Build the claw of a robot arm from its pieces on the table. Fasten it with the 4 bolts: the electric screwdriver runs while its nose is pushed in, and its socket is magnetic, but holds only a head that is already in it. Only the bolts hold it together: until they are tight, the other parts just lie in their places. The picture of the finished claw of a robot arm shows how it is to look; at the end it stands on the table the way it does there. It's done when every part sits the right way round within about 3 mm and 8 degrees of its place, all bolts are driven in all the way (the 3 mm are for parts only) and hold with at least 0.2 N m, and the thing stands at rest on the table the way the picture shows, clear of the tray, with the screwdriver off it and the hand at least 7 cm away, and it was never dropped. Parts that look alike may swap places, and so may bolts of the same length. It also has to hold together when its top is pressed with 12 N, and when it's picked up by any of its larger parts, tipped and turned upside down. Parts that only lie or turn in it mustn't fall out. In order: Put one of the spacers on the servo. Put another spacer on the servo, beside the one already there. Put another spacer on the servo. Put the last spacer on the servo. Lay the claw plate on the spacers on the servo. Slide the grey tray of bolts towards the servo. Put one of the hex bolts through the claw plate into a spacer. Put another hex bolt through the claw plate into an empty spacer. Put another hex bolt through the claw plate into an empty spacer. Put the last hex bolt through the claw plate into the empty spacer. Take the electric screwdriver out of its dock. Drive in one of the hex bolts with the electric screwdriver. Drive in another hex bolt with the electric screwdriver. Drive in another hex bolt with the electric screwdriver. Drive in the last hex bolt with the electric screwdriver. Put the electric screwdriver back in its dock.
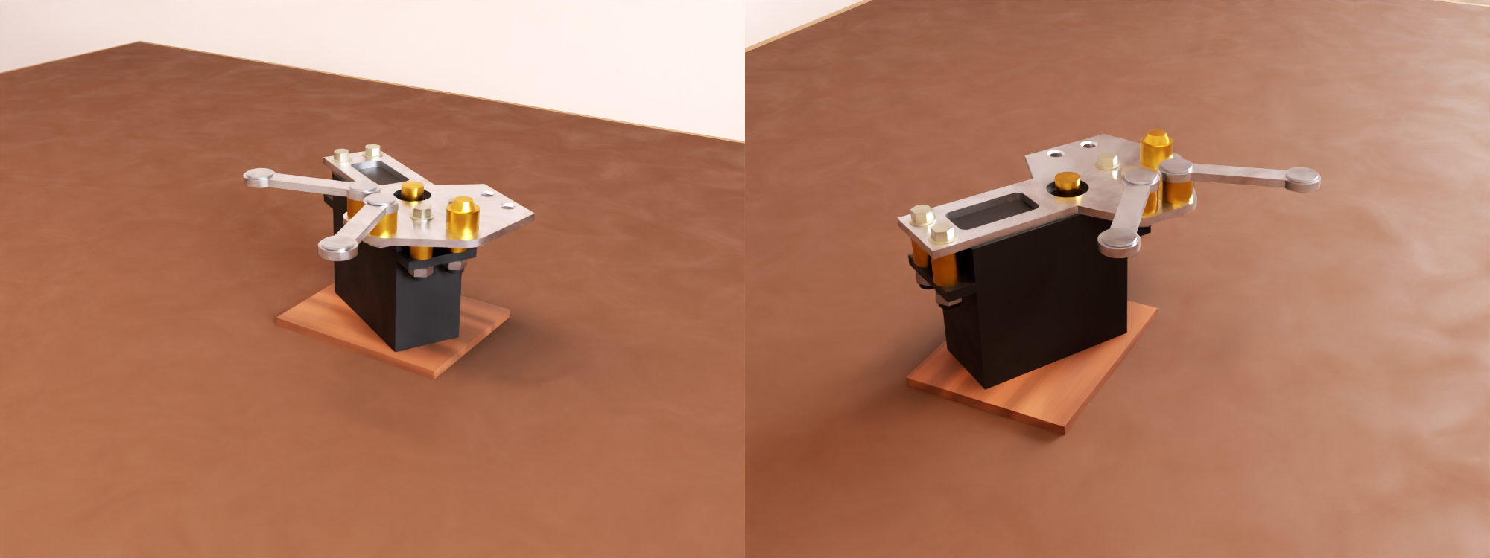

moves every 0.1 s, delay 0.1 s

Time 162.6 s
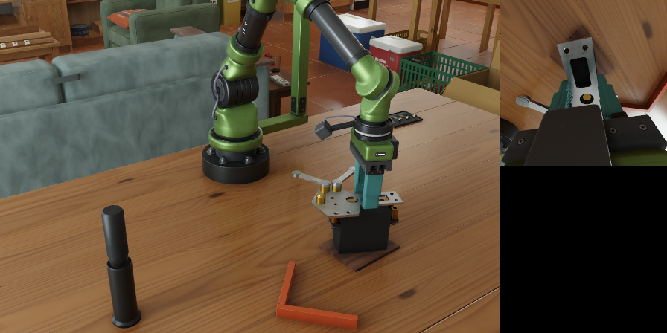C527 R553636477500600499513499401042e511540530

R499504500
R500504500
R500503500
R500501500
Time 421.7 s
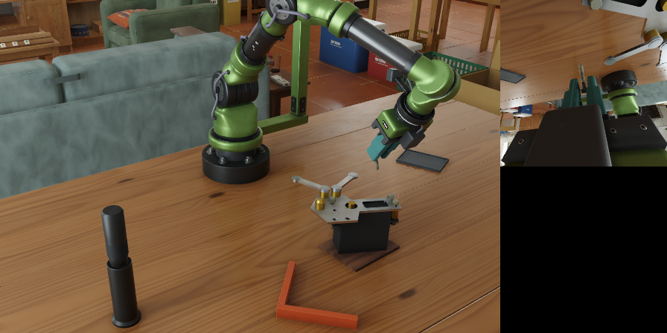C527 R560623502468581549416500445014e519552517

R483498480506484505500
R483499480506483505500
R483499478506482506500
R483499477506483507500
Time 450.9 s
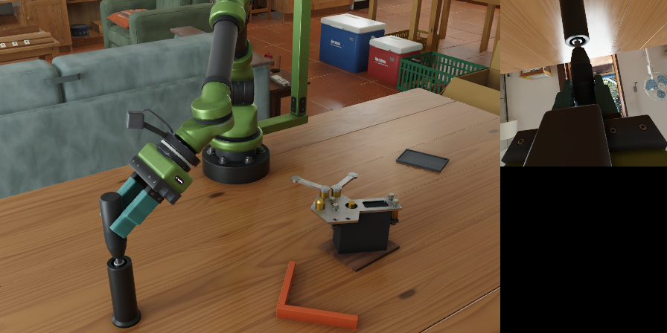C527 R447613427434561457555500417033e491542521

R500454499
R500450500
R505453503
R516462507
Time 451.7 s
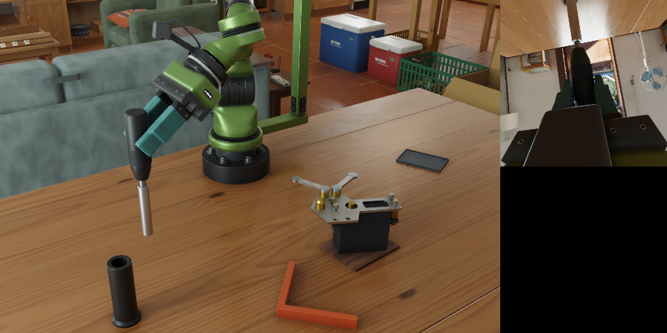C527 R463585435434561456555500417033e494535536

R546501522
R546502522
R547502522
R546502522
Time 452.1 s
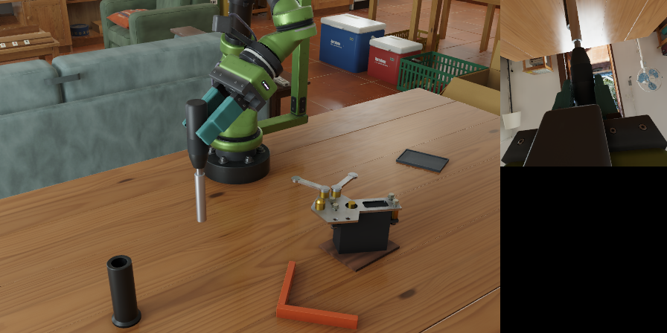C527 R483586445434561456555500417033e497534542

R547502522
R546502522
R546502522
R545502522
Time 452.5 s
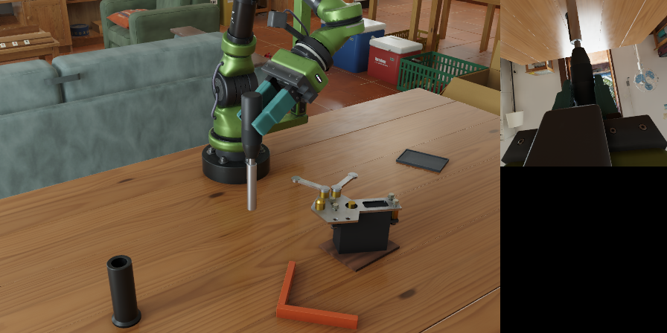C527 R504586455434561456555500417033e501534544

R545502521
R544504521
R541504520
R540505519
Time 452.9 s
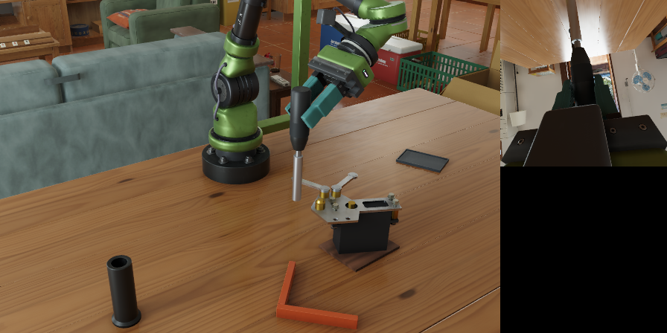C527 R523588464434561457555500417033e507535543

R537507517
R532509515
R523510511
R512511506
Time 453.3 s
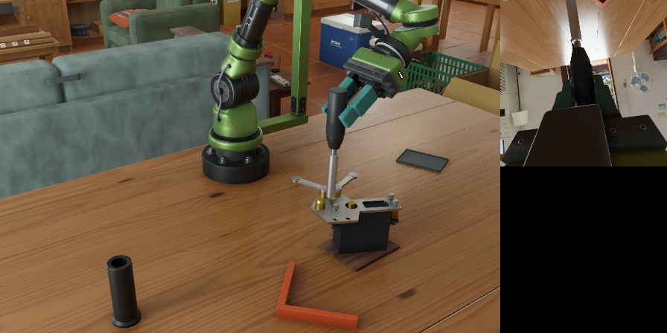C527 R537592471434561456555500417033e514538541

R504509502
hold
hold
hold
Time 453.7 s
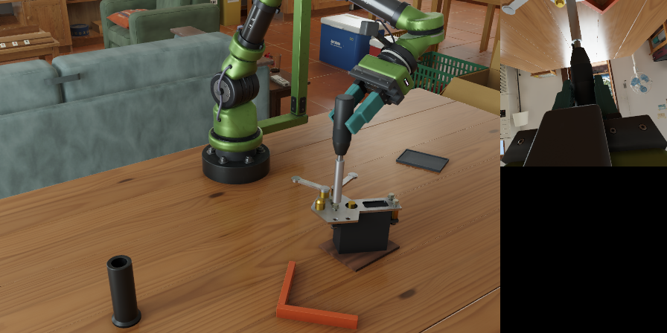C527 R538594472434561457555500417033e515538540

hold
Re506500508
hold
hold
hold
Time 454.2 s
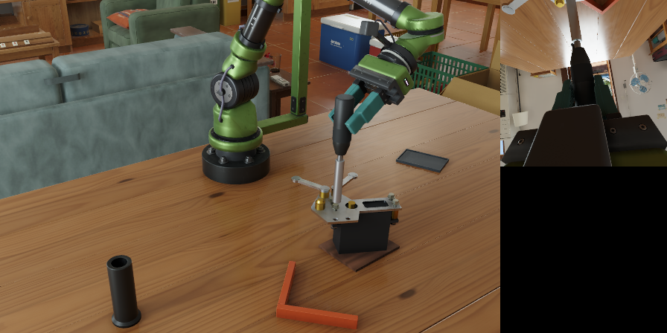C527 R538594472434561457555500417033e516538542

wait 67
R500500500
R500502500
R499503500
R499502500
R500501500
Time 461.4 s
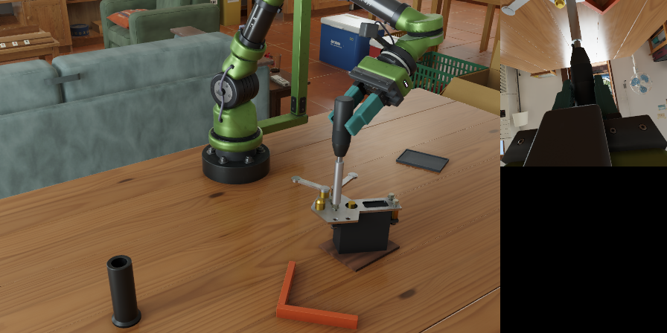C527 R537595472434561457555500417033e516538542

hold
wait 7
R500500500
R500502500
R500503501
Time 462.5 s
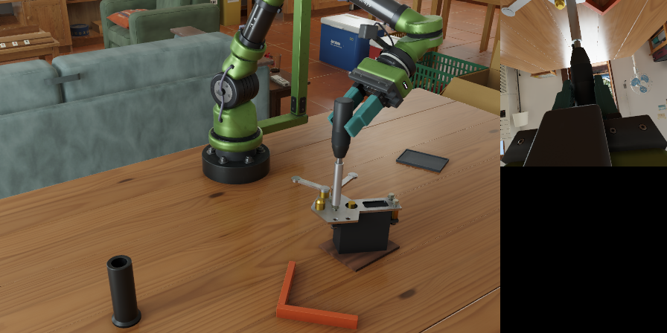C527 R537596472434561457555500417033e516538542

R500503501
R500505500
R500506500
R500506500
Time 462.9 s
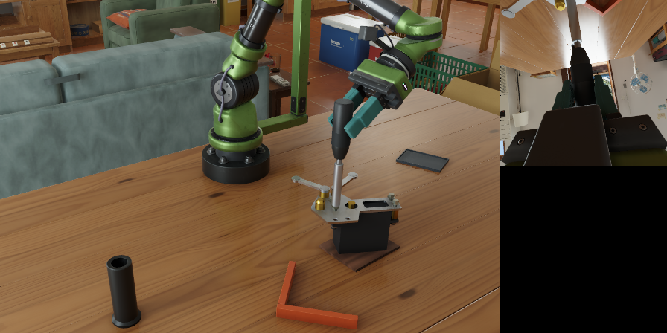C527 R538596472434561456555500417033e517538542

R500506500
R500506500
hold
R499506502
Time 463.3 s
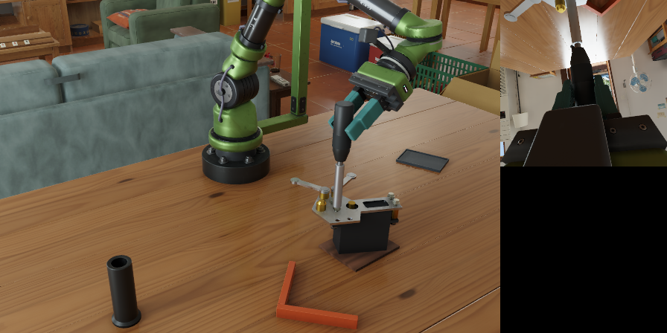C527 R538597471434561455555499417033e517538541

hold
hold
hold
hold
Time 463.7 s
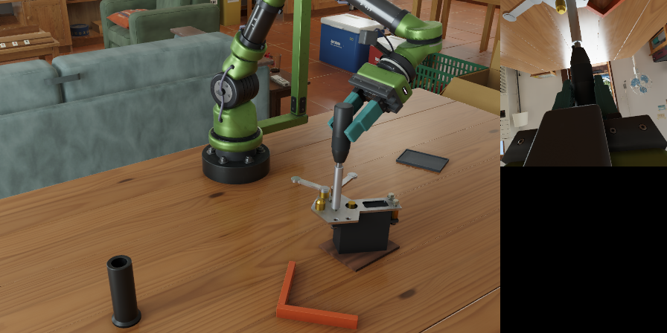C527 R538598472434561457555500417033e517538541

hold
R500504500
hold
hold
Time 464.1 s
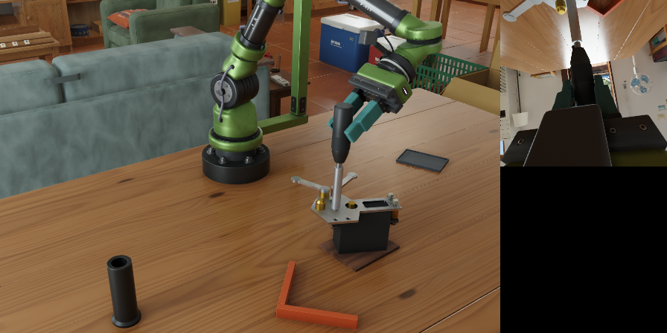C527 R538598472434561457555501417033e517539541

hold
R499503500
hold
hold
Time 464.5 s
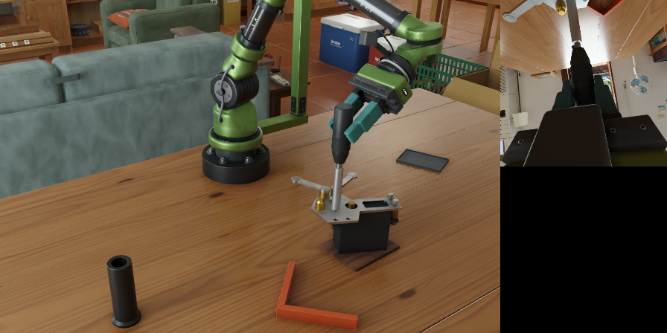C527 R538598472434561457555501417033e517539541

R500503500
hold
hold
hold
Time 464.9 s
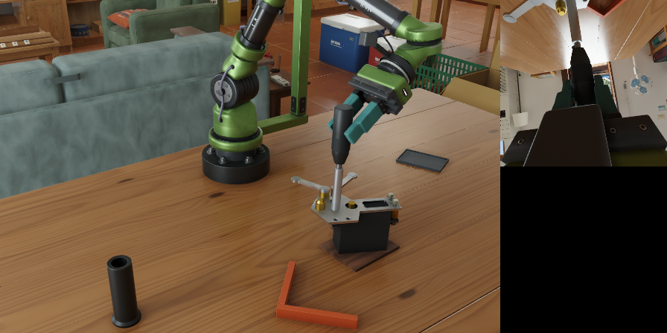C527 R538598472434561457555501417033e517539541

hold
Re506500508
hold
R500502501
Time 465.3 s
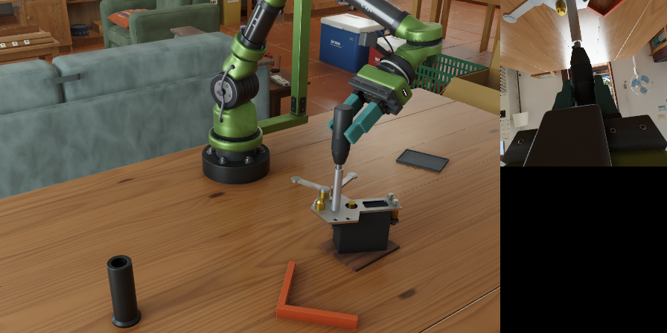C527 R538598471434561457555501417033e519539543

hold
hold
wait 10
R500503500
R500504500
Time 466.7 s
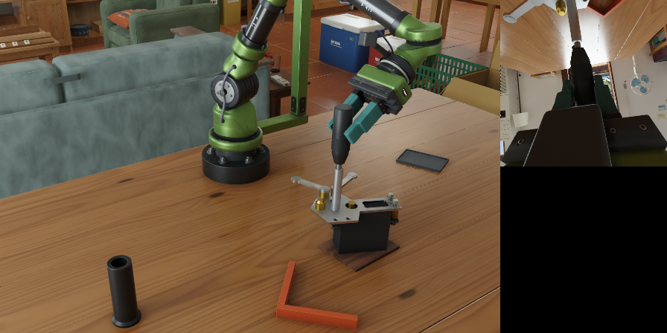C527 R538599472434561457555500417033e519539543

hold
hold
hold
hold
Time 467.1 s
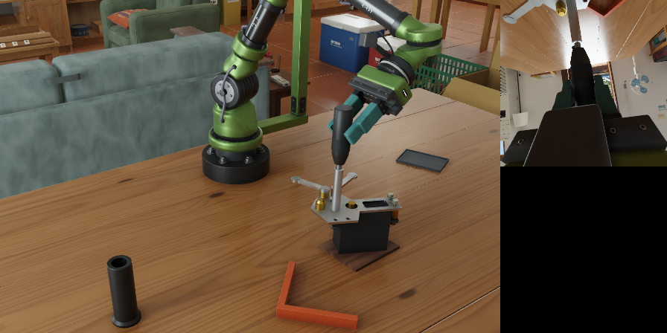C527 R538599472434561457555500417033e519539543

hold
hold
hold
hold
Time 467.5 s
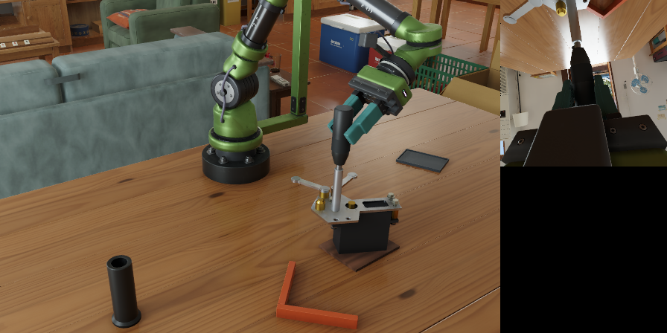C527 R538599472434561457555500417033e519539543

hold
hold
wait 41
R499501500
R499498500
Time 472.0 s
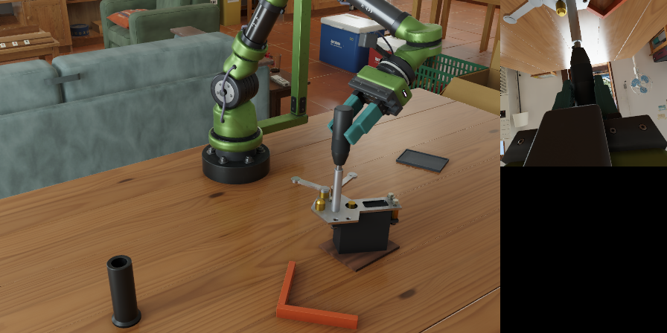C527 R538599472434561457555500417033e519539543

R499495500
R499493500
R500491500
hold
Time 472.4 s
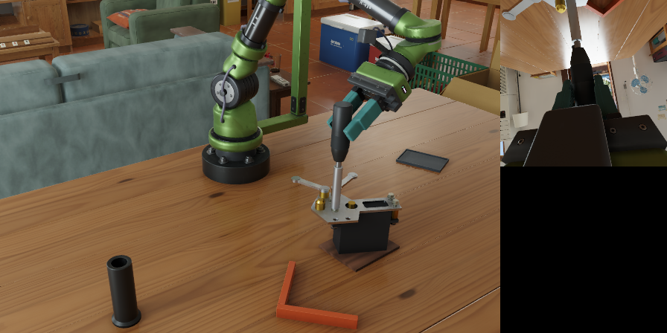C527 R537596472434561457555500417033e518538544

hold
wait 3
R500499500
hold
hold
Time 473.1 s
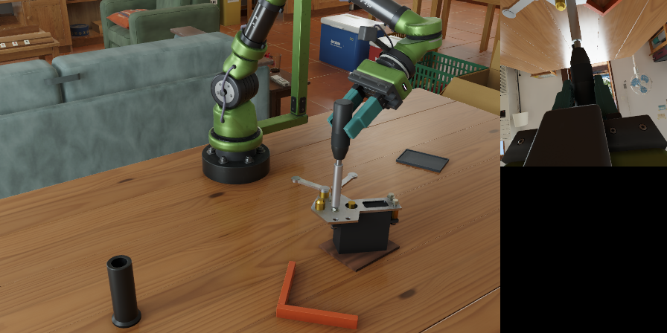C527 R537596472434561457555500417033e518538544

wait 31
R500496500
R500492500
R507490502
R516489505
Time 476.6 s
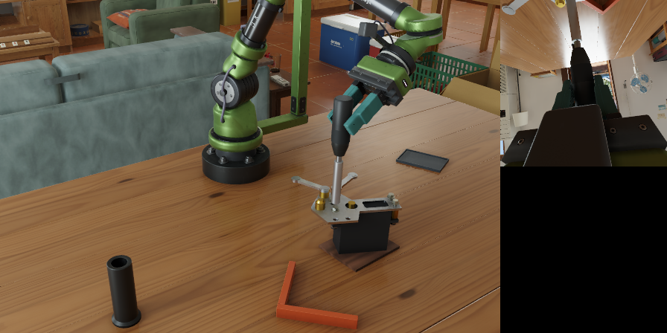C527 R540593472434562457555500417033e518538544

R527492509
R536497512
R541500514
R541500514
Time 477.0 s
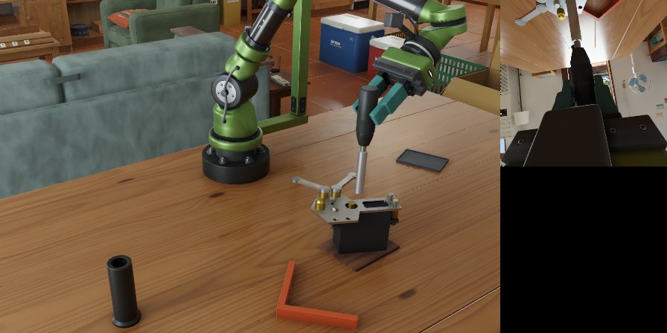C527 R553591477434561457555500417033e527543544

R535502512
R527505509
R516507505
R506507502
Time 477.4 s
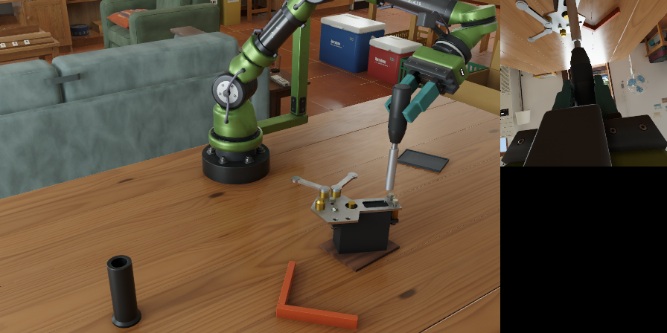C527 R565594481434561457555500417033e536549544

R501505500
hold
hold
hold
Re503501506
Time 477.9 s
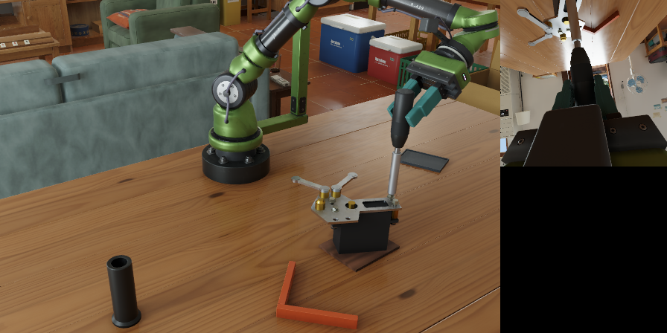C527 R565595481434561457555500417033e536549543

hold
hold
hold
hold
hold
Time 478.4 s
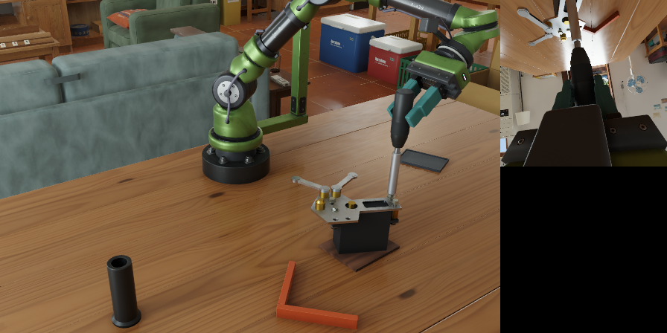C527 R565595481434561457555500417033e537549545

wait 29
R500500500
R500502500
R500503501
R500504501
R501504500
R500505500
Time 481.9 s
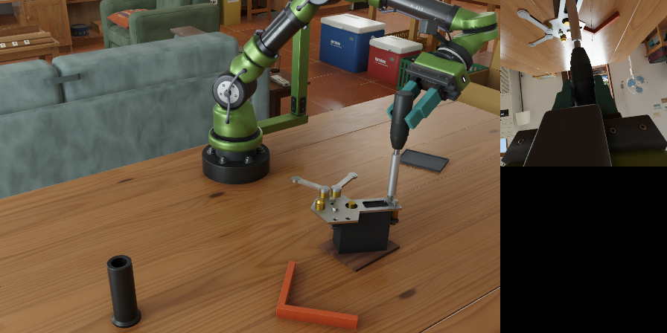C527 R565596481434561456555500417033e537549545

hold
hold
R500504500
hold
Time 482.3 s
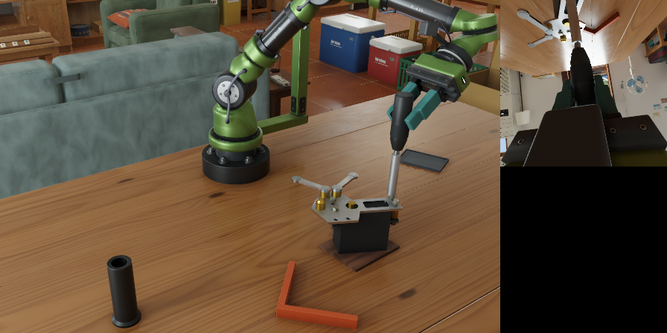C527 R566597481434561456555500417033e537549545

R499504501
hold
R500503500
hold
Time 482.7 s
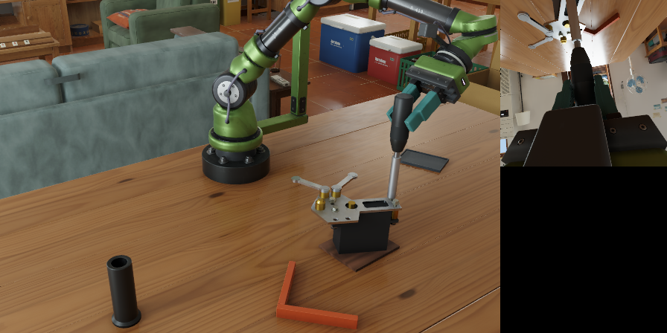C527 R565597481434561456555500417033e537549544

R500504500
hold
hold
R500504500
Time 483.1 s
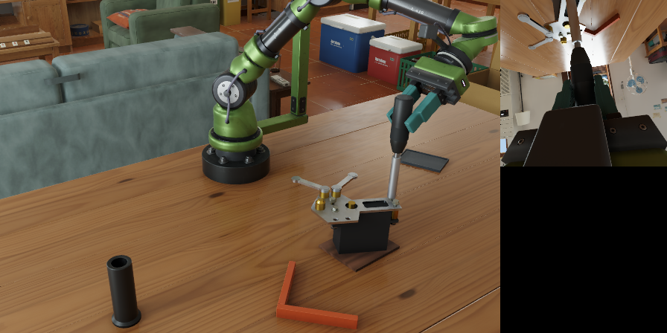C527 R565598481434561456555500417033e537549544

hold
R500504500
hold
hold
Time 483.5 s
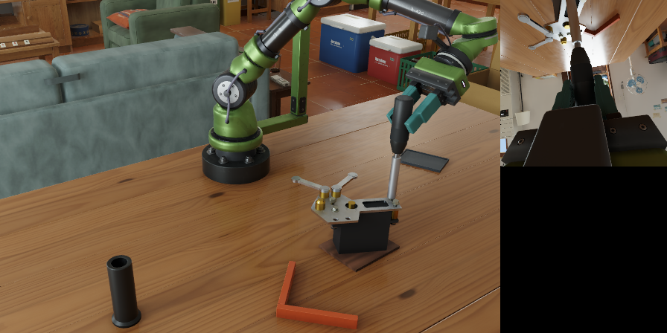C527 R565598481434561457555500417033e537549544

R500504500
hold
hold
R499504501
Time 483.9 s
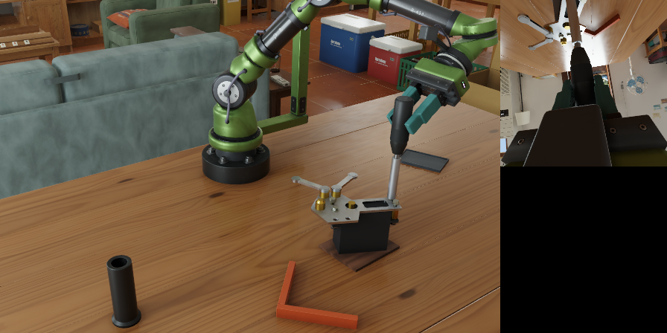C527 R566598481434561457555501417033e537550544

hold
hold
R500504500
hold
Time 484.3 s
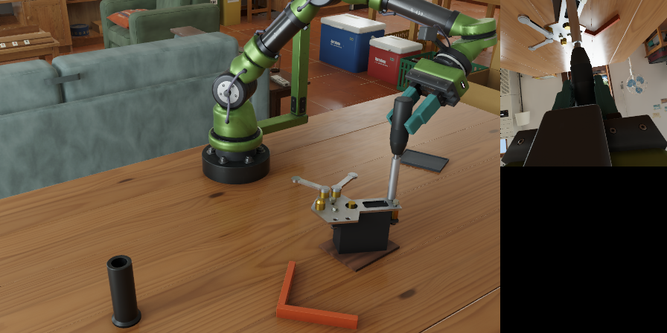C527 R565599481434561456555500417033e537549544

hold
hold
R499504500
hold
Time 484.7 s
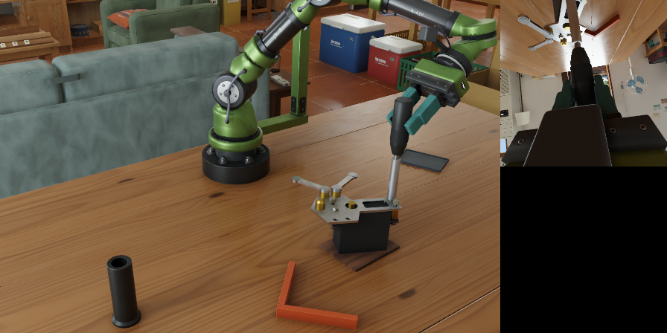C527 R565599481434561456555500417033e537549544

R500504500
hold
hold
R499504500
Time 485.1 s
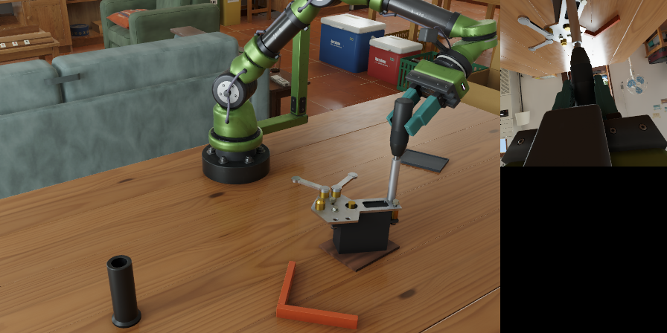C527 R566599481434561456555500417033e537550544

hold
hold
R500504500
hold
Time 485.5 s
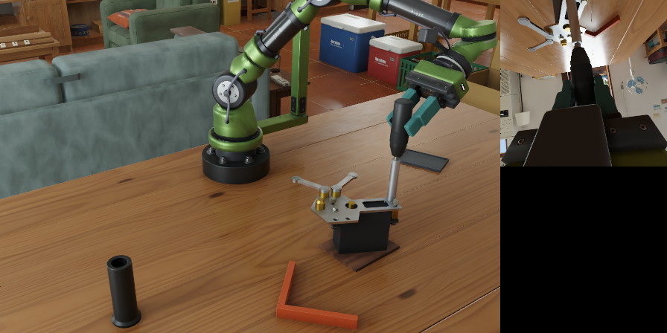C527 R566600481434561456556500417033e537549544

hold
R499504500
hold
hold
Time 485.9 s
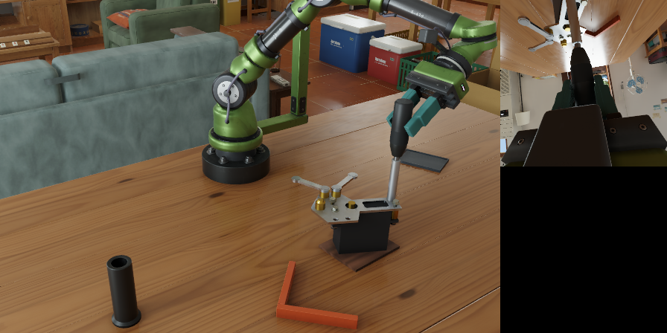C527 R565600481434561456555500417033e537549544

R500504500
hold
hold
hold
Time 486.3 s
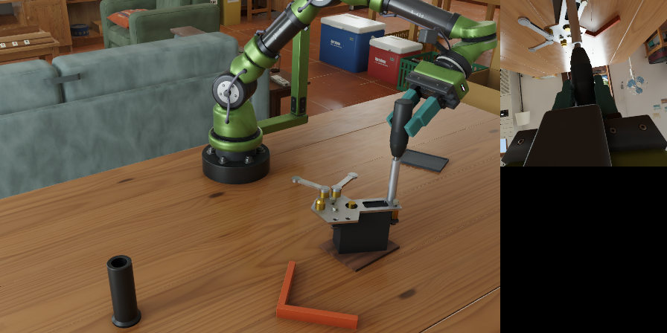C527 R566600481434561456555500417033e537550544

hold
hold
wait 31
R499503500
R500501500
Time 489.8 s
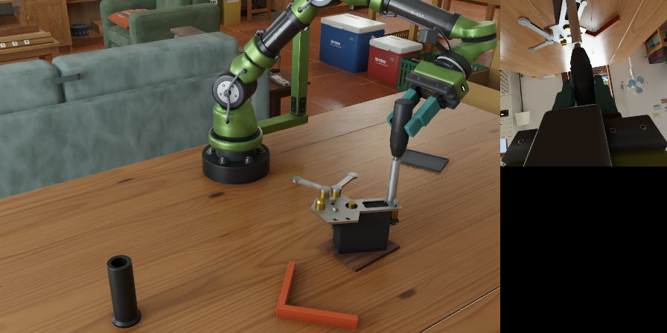C527 R566600481434561456555500417033e537550544

R500498500
R500496500
R500494500
R500492500
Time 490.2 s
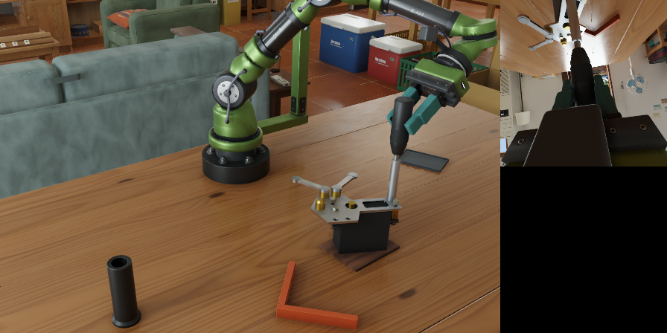C527 R565599481434561457555500417033e537549544

R500492500
hold
hold
hold
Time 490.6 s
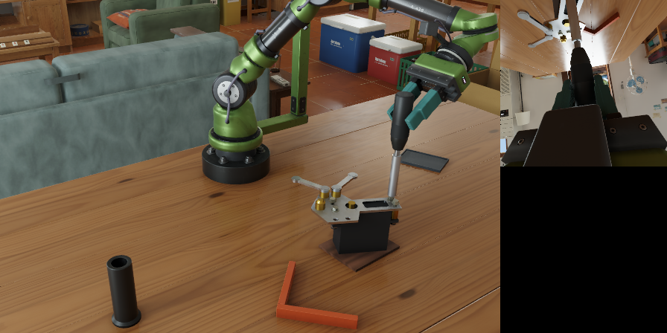C527 R565596481434561457555500417033e537549545

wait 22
R500497500
R500494500
R497491500
R489488499
